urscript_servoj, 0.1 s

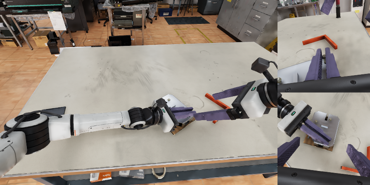R joints 24 59 -16 122 75 -76 -6, 473 -233 928, 43 44 -79, 71 -70 0, 128. L joints 58 12 -92 76 -131 0 12, 518 -207 834, 35 -90 -27, -93 -36 0, 10. Torso joints 332. Base. Camera 151 3 1304, 71 3 -70, 4 -100 0
servoj([0.4238, 1.0336, -0.2706, 2.1325, 1.3143, -1.3306, -0.1064]) # right
rq_move(1) # right
servoj([1.0079, 0.2089, -1.6090, 1.3315, -2.2880, 0.0059, 0.2078]) # left
rq_move(235) # left
set_torso([0.332])
set_base([0.000, 0.000, 0.0000])

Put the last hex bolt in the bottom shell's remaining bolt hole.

servoj([1.0053, 0.2021, -1.6216, 1.3130, -2.2847, -0.0109, 0.2065]) # left
rq_move(255) # left
set_base([0.000, 0.000, 0.0003])
